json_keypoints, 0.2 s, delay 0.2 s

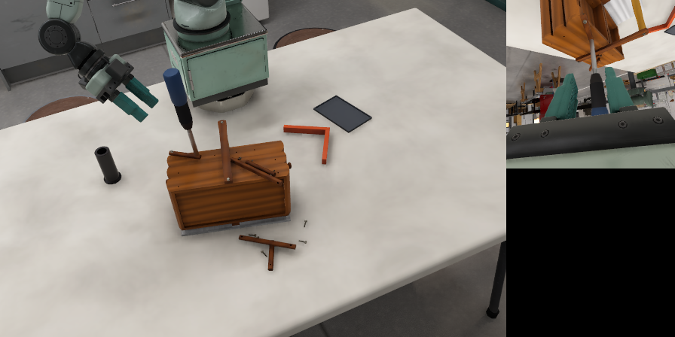R 351 -274 286, 48 53 -70, -74 67 0, 40. Camera 1240 -337 920, -67 22 -70, 39 92 -8
{"arm": {"points": [293.4, -337.8, 369.5, 373.2, -294.0, 285.7, 328.4, -253.7, 285.8]}}

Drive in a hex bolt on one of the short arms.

{"arm": {"points": [283.4, -349.0, 297.4, 369.6, -295.1, 226.9, 323.9, -255.9, 226.8]}}
